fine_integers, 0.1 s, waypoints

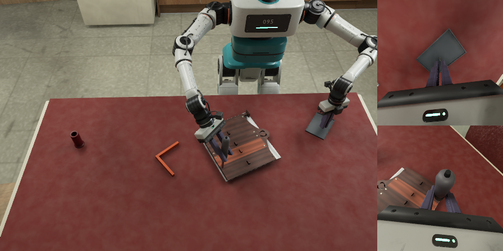R 724 -218 146, 42 49 -76, 76 -65 0, 31. L 487 284 35, 5 1 -100, -35 94 0, 7. Base. Camera 1405 -359 1235, -61 -1 -79, 0 100 -2
72425,-21798,14577,-24592,-11295,-9000,3096,48719,28399,3520,-5543,30437,100,745,0,0,0

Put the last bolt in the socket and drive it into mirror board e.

72418,-21800,16278,-24595,-11271,-9040,33,48592,28369,3490,-5543,30432,97,872,-1,-1,-7
